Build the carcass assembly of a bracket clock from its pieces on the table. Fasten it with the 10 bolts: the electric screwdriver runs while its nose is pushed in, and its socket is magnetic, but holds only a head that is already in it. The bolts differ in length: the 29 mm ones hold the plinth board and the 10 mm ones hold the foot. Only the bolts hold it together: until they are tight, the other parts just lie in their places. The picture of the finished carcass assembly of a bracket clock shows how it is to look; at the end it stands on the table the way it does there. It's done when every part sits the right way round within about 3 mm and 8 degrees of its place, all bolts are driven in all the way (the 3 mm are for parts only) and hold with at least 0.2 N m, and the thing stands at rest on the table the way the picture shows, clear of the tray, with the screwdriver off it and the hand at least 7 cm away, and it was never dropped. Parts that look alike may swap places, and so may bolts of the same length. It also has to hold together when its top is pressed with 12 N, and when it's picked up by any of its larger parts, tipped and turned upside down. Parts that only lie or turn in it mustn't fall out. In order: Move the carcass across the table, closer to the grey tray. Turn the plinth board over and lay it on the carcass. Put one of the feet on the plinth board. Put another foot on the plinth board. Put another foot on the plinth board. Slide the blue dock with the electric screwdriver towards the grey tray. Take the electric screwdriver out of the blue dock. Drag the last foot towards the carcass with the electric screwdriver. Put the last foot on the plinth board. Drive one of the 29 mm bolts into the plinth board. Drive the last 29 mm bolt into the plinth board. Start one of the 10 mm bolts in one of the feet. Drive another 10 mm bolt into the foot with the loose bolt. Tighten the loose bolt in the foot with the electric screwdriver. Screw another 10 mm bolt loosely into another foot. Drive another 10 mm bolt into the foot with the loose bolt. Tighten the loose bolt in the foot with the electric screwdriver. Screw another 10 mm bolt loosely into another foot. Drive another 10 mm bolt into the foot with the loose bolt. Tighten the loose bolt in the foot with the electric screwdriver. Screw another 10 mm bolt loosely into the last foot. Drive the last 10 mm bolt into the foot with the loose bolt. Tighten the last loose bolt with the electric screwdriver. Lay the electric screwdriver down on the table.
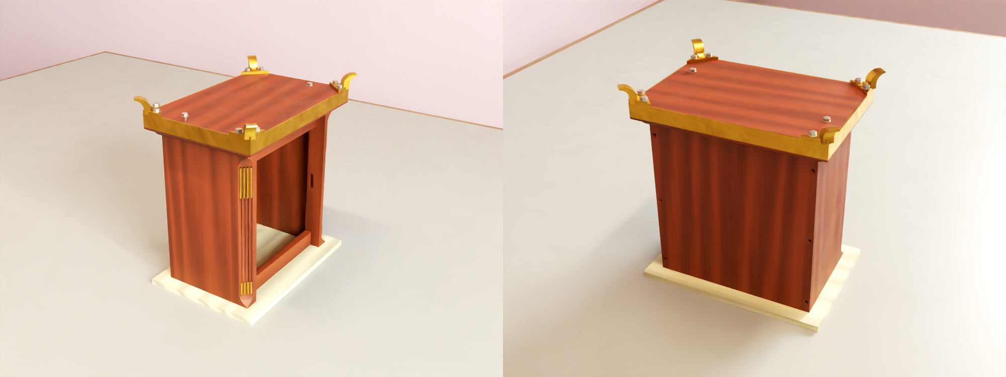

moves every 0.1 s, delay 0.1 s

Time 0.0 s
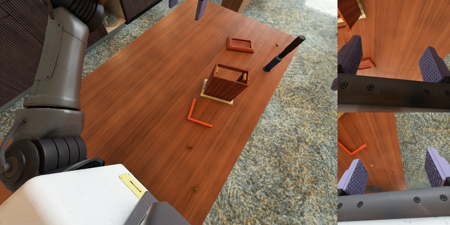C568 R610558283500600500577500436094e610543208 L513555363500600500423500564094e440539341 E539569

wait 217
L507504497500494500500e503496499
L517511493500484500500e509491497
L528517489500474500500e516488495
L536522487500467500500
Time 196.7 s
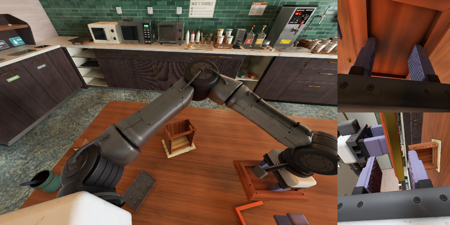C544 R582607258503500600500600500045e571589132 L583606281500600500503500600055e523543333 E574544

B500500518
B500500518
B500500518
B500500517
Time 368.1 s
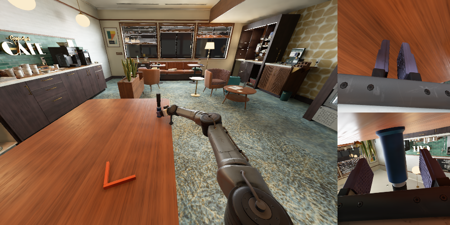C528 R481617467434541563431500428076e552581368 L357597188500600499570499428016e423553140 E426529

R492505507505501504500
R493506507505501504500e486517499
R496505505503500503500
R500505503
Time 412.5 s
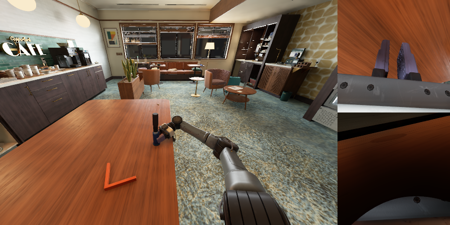C528 R477621386423530444559500419039e573613356 L357598188500600500570500428016e423554139 E426529

R510498486
R510498486
R511498485e510504494
R510498486
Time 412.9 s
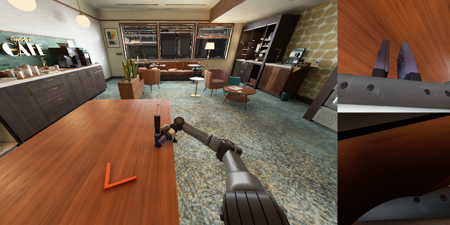C528 R480621382423530444559500419039e577616353 L357598188500600500570500428016e423554139 E426529

R510498486
R510498486
R511498485
R510498485
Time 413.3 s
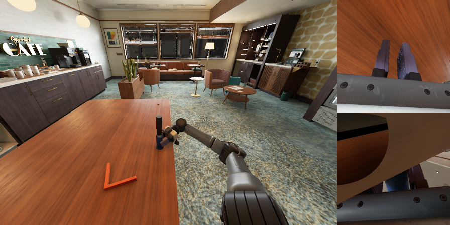C528 R483620378423530444559500419039e581617351 L357598188500600500570500428016e423554139 E426529

R510498485
R510498486
R510498486e510503492
R510498486
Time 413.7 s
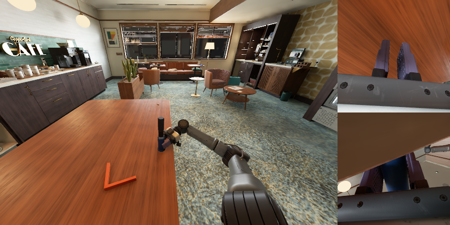C528 R486620374423530444559500419039e584620348 L357598188500600500570500428016e423554139 E426529

R509498486
R507498489
hold
hold
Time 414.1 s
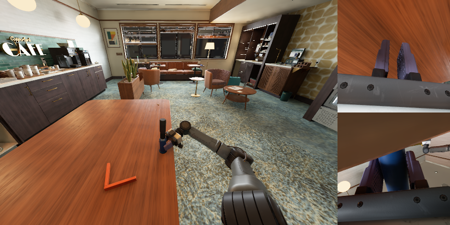C528 R488621371423530444559500419039e586621346 L357599188500600500570500428016e423554139 E426529

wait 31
R503498495
R503498496500499501500
R502498497
R502498498
R502498499500500501500
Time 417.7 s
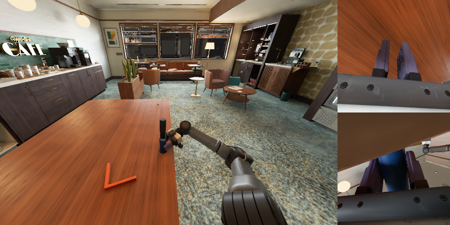C528 R488621371423530444559500419039e586621346 L357599188500600500570500428016e423554140 E426529

R501498500
R500504500500500501527
hold
hold
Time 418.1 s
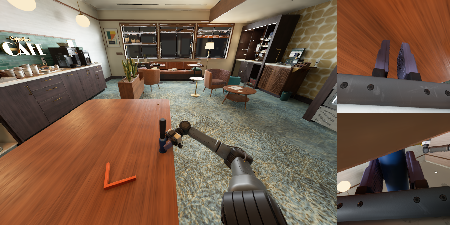C529 R488621371423529444559500419039e586621346 L357599188500600500570500428016e423554140 E426529

hold
hold
R500500499500500500500
hold
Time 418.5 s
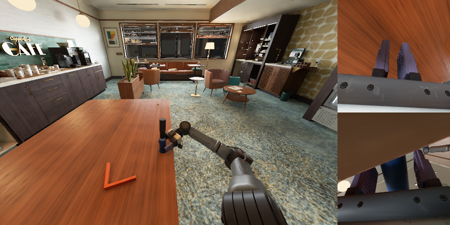C529 R488622371423529444559500419065e586621346 L357599188500600499570499428016e423554140 E426529

R500500500
R502500502
R508499506
R513497509
